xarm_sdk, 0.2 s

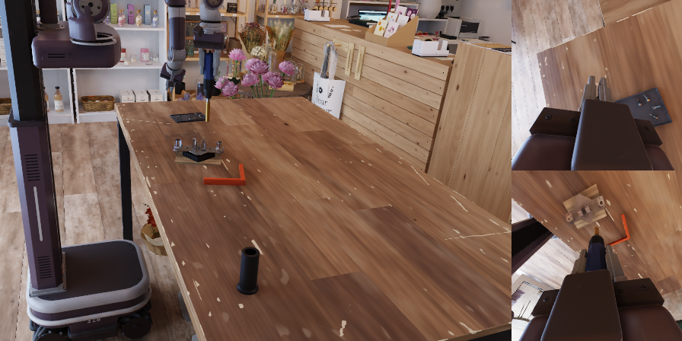R 407 -224 1084, 0 -1 -100, 86 -50 0, 33. L 402 366 876, -1 62 -79, 87 -38 -31, 8. Base. Camera -26 -1707 1426, 35 84 -40, 93 -36 7
right.set_servo_cartesian([407.3, -223.5, 1084.4, 179.9, 0.3, 59.8])
right.set_gripper_position(294)
left.set_servo_cartesian([402.1, 366.1, 876.5, -158.8, -32.3, 55.0])
left.set_gripper_position(77)
base.move(0.0, 0.0, 0.0)

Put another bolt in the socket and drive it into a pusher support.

right.set_servo_cartesian([431.5, -182.8, 1086.2, 179.8, -0.1, 59.8])
right.set_gripper_position(203)
left.set_servo_cartesian([426.3, 346.6, 874.5, -158.0, -27.6, 35.0])
left.set_gripper_position(84)
base.move(0.0, 0.2, 0.0)
